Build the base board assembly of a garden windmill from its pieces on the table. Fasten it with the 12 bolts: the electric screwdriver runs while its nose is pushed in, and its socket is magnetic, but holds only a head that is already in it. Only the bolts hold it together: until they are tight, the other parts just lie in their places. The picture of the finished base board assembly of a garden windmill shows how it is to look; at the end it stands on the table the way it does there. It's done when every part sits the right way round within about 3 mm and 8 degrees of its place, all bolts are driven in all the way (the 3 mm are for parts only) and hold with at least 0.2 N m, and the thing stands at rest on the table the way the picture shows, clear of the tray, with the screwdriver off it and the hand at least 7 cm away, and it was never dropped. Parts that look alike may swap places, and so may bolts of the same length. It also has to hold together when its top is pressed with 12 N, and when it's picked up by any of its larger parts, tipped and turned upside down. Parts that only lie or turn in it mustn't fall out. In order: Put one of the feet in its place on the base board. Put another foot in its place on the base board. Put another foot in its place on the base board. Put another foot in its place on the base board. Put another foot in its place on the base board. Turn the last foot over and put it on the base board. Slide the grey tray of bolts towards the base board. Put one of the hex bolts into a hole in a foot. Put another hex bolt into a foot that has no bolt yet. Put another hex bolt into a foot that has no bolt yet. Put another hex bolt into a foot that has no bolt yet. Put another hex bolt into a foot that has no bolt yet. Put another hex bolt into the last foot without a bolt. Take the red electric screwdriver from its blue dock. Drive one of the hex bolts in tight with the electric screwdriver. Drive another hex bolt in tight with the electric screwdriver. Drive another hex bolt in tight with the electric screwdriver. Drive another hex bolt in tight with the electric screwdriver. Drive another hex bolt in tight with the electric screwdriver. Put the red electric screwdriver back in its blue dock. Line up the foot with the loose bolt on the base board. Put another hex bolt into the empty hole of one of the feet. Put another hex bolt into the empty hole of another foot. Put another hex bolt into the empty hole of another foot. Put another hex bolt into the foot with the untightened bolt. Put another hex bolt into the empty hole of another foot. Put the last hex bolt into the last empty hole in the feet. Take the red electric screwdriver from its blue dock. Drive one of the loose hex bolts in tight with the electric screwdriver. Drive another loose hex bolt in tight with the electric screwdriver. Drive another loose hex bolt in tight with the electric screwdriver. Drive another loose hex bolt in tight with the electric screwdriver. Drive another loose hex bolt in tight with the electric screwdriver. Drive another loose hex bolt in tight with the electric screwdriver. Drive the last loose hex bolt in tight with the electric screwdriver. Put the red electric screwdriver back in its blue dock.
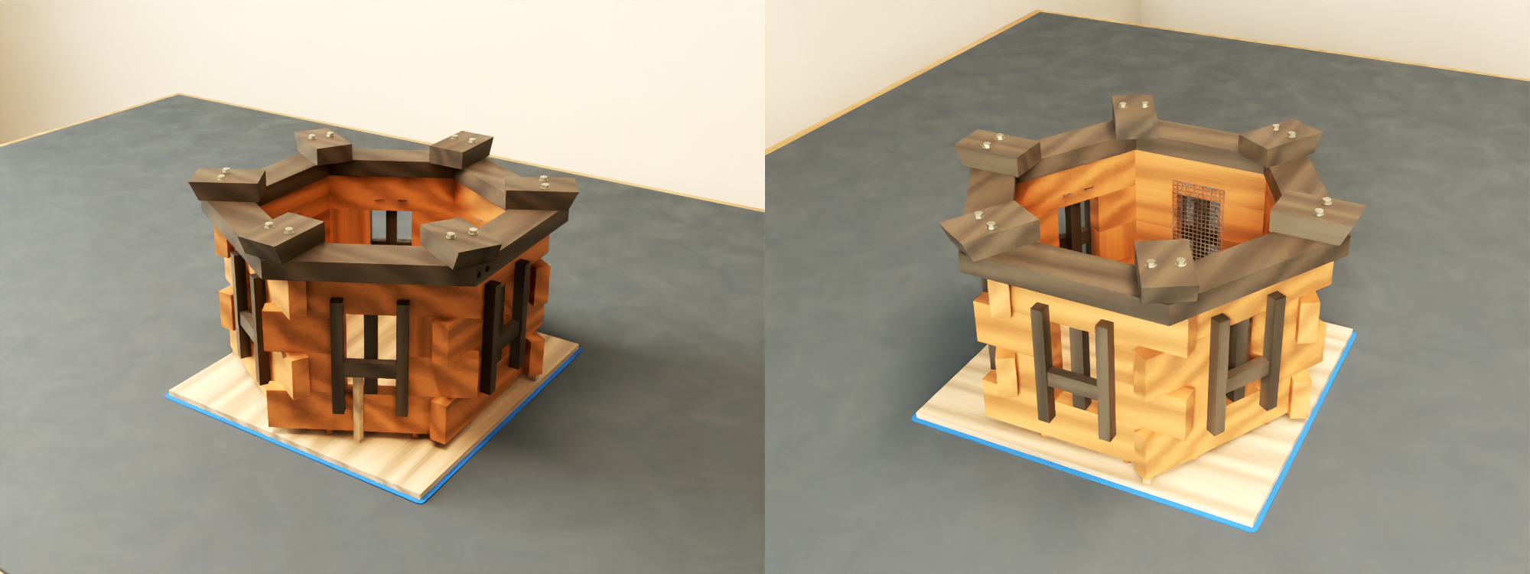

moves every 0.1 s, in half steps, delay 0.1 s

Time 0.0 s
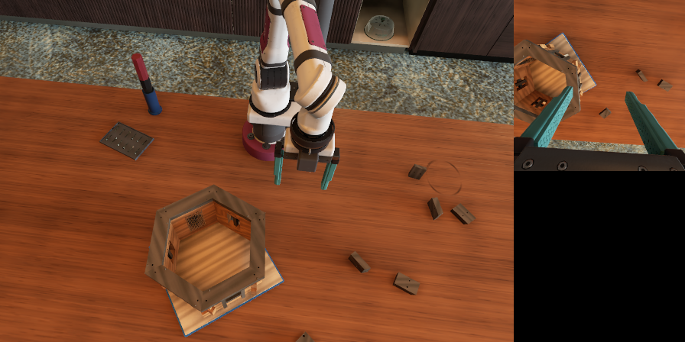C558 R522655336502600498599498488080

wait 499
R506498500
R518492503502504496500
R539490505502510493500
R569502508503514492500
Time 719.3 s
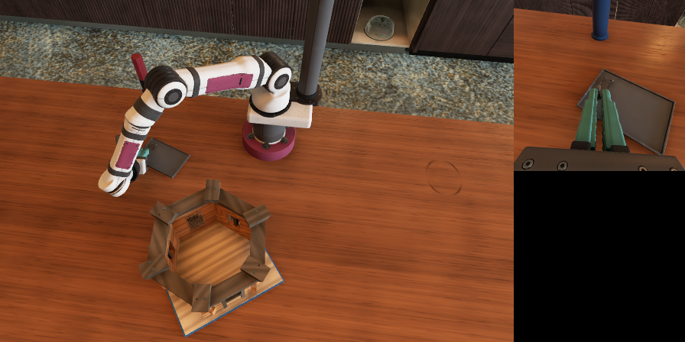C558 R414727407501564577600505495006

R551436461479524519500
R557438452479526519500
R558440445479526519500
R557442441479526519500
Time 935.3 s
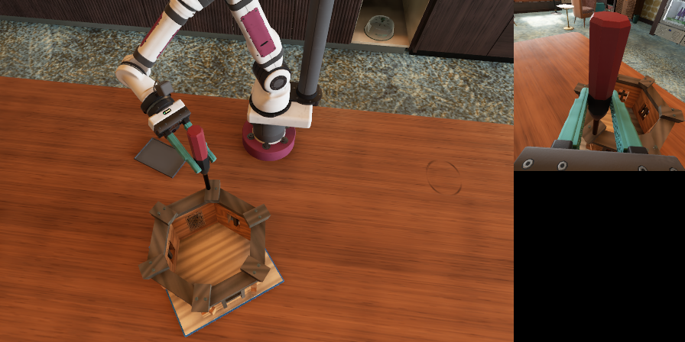C558 R472663352560543433426500433030

hold
R501506501
hold
R500506500
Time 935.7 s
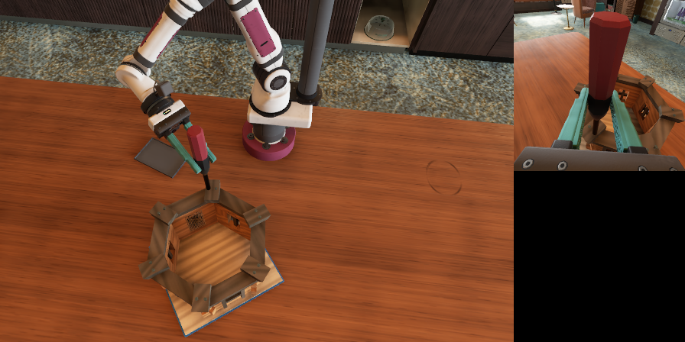C558 R472664352560543433426500433030

hold
hold
R500506500
hold
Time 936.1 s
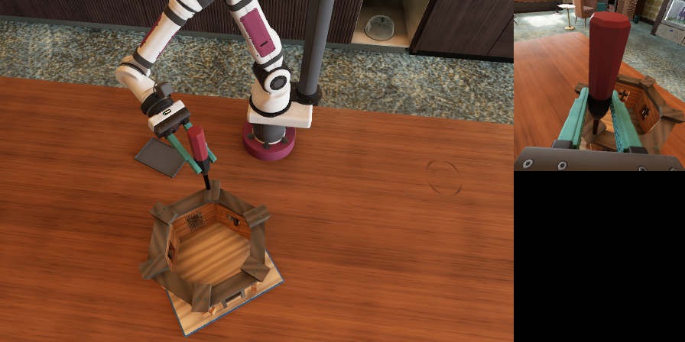C558 R472664352561543433426500433030

hold
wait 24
R500500500
R500492500
R500484500
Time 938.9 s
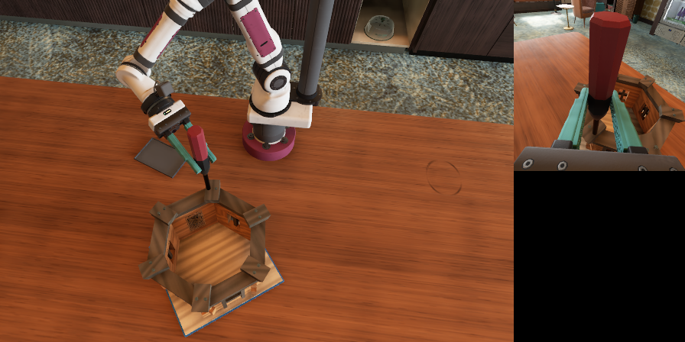C558 R472663352560543433426500433030

R500480500
R493472495
R480468483
R458470468
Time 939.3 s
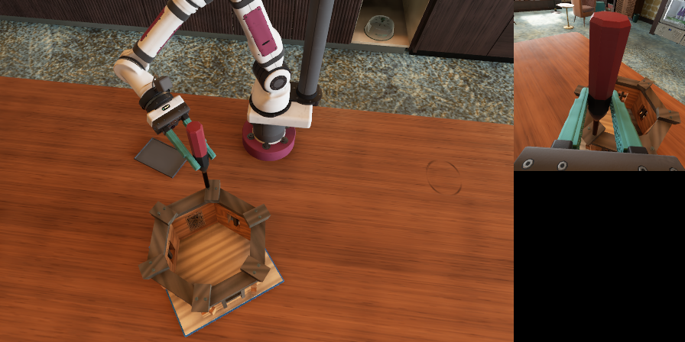C558 R471659352560544433426500433030

R436478452
R421488444
R420496443
R429504450
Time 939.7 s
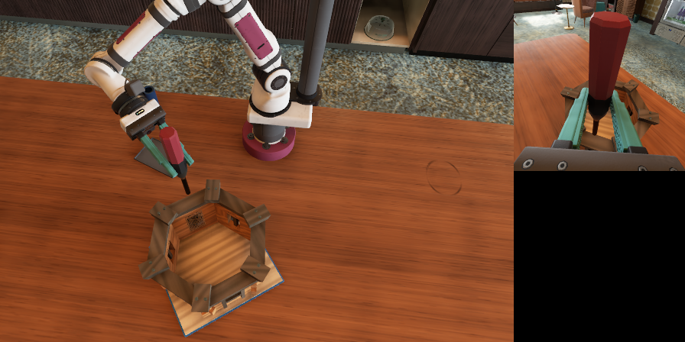C558 R459655343561544434427501432030

R444510461
R461512471
R476514482
R486512491
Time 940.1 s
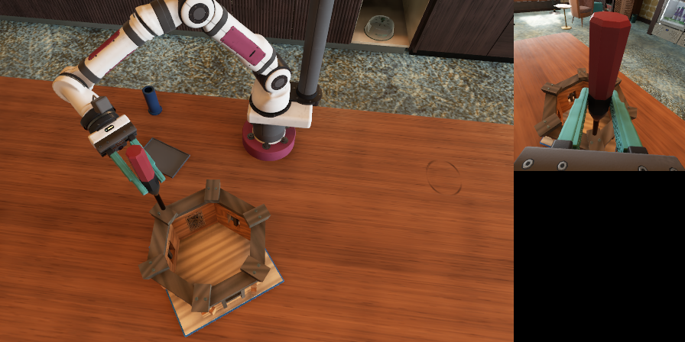C558 R447657334561544434426500432030

R495508497
R497506500
hold
hold
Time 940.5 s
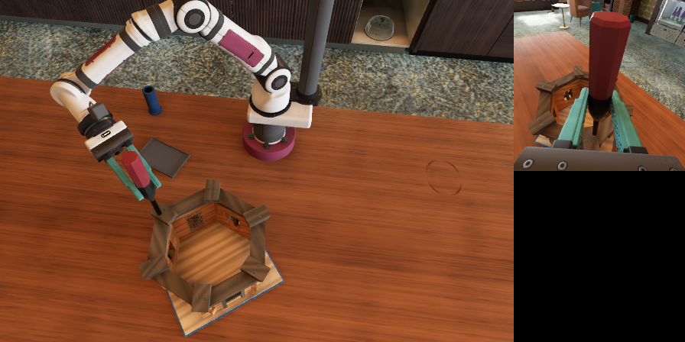C558 R446659333560544433426500433030

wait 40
R497500503
R494502505
R494504505
R497504505
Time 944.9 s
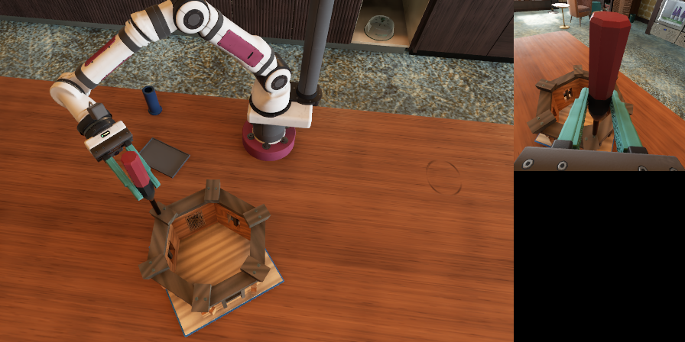C558 R445659334560544433426500433030

hold
R499502501
R500506500
R500508500
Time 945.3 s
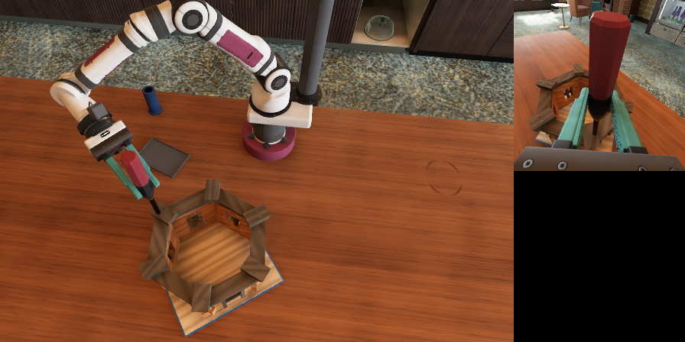C558 R444660334560544433426500433030

R500510500
R500510500
hold
R500508500
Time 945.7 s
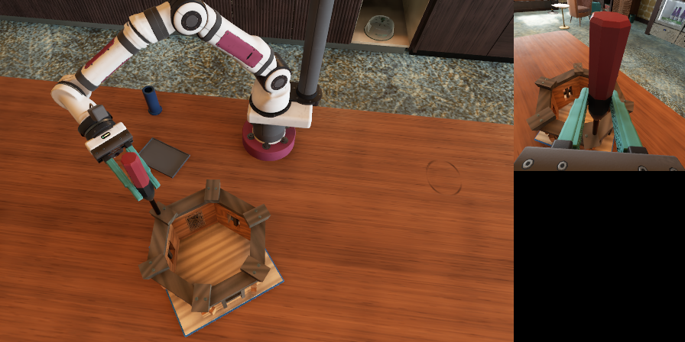C558 R444661334560543433426500433030

hold
hold
hold
hold
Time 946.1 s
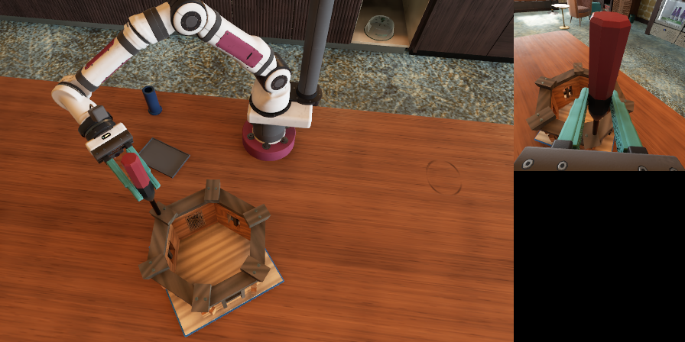C558 R444662334560543433426500433030

R500506500
hold
hold
hold
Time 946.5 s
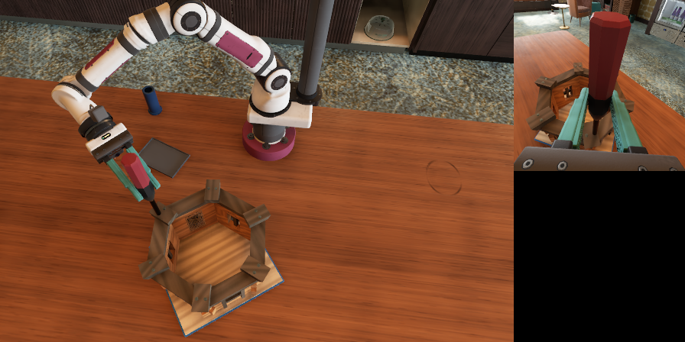C558 R444662334560543433426500433030

hold
hold
hold
hold
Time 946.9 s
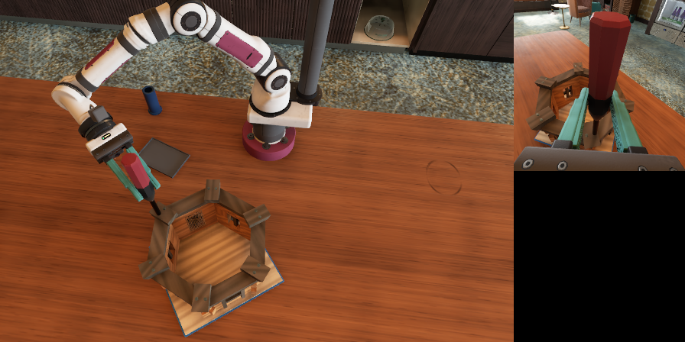C558 R444662334560543433426500433030

hold
hold
hold
hold
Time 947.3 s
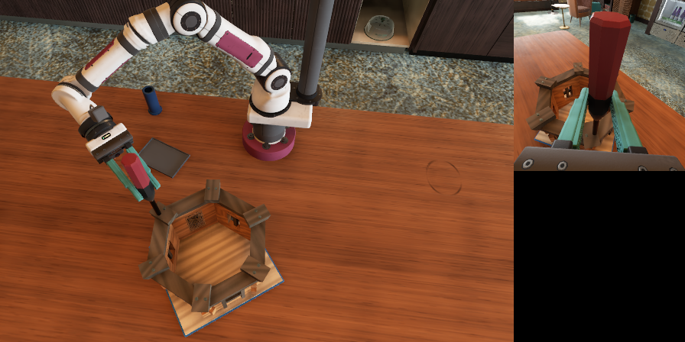C558 R444662334560543433426500433030

hold
hold
hold
hold
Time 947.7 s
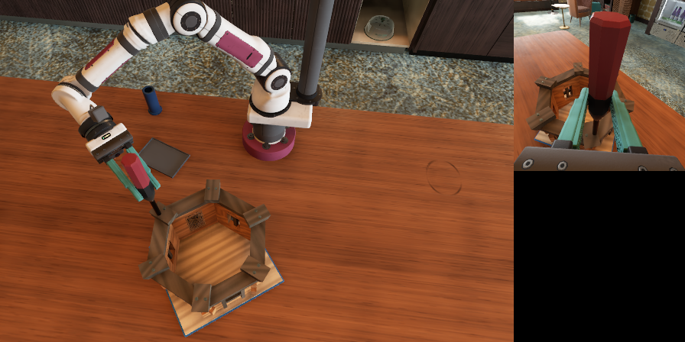C558 R444662334560543433426500433030

hold
hold
hold
hold
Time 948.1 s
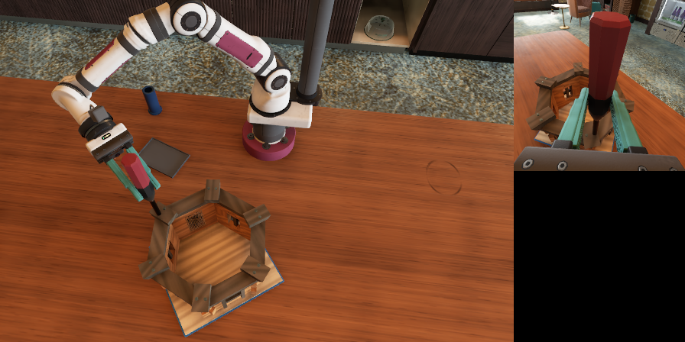C558 R444662334560543433426500433030

hold
hold
hold
hold
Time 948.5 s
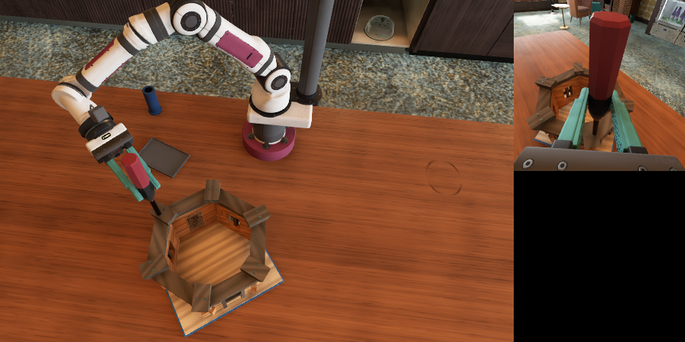C558 R444662334560543433426500433030

R500506500
R500508500
hold
hold
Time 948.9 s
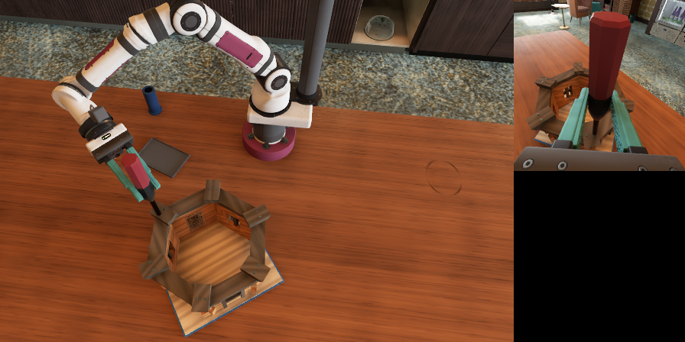C558 R444662334560543433426500433030

hold
R500506500
hold
hold
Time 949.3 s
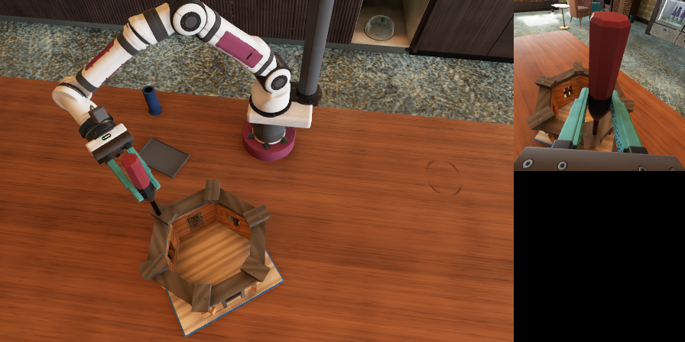C558 R444662334560543433426500433030

R500506500
hold
hold
R500506500
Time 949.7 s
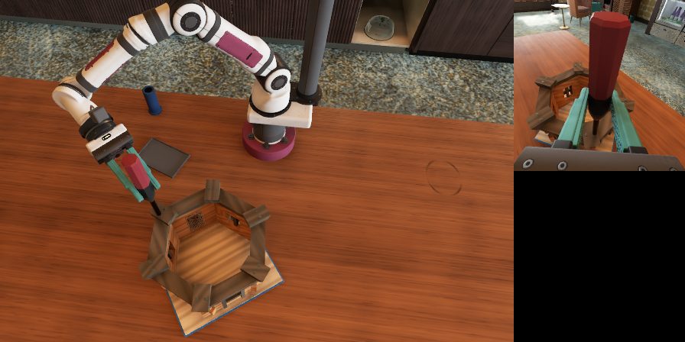C558 R444662334560543433426500433030

hold
R500508500
hold
hold
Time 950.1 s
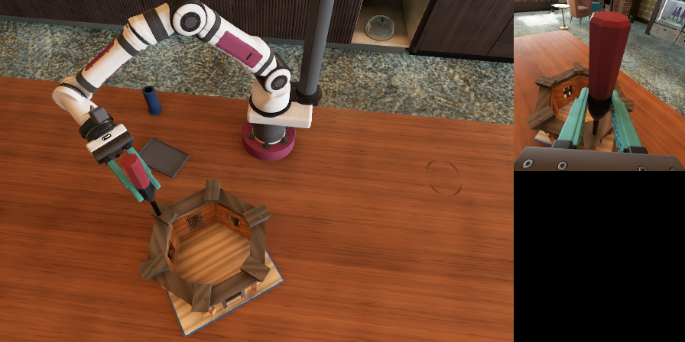C558 R444663334560543433426500433030

hold
hold
hold
hold
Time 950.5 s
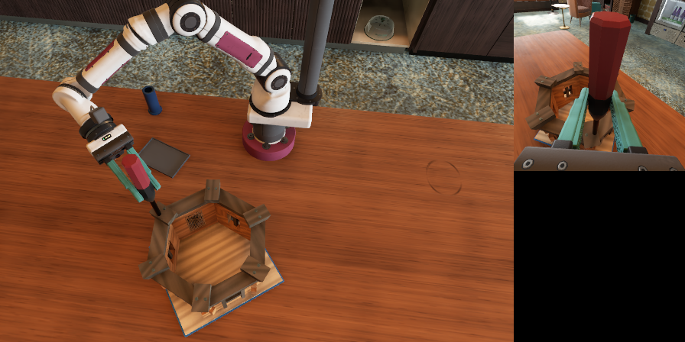C558 R444663334560543433426500433030

hold
R500508500
hold
hold
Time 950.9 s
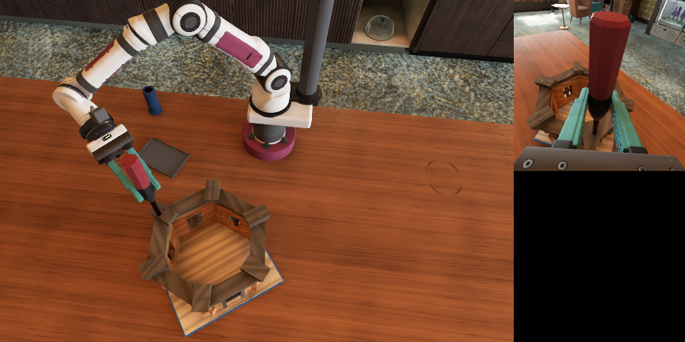C558 R444663334560543433426500433030

hold
hold
hold
hold
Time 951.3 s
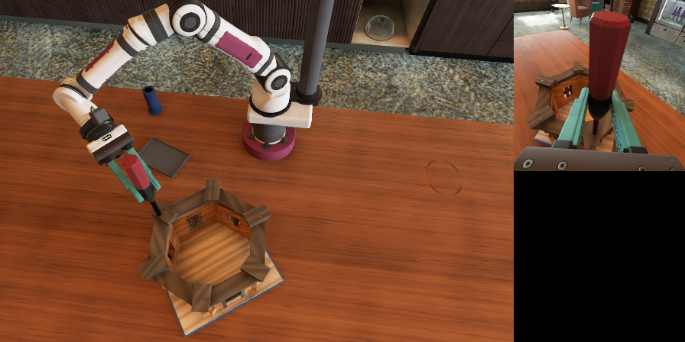C558 R444663334560543433426500433030

hold
R500508500
hold
hold
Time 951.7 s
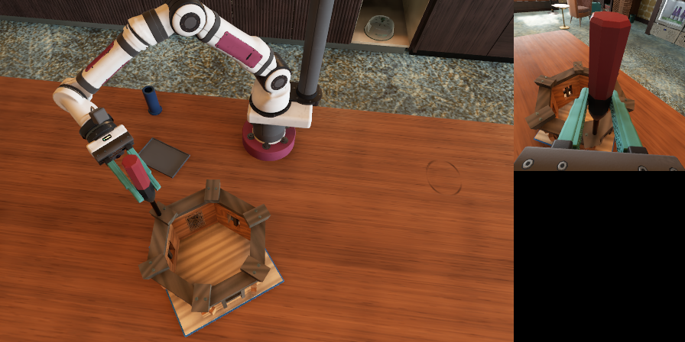C558 R444663334560543433426500433030

hold
hold
hold
R501506499
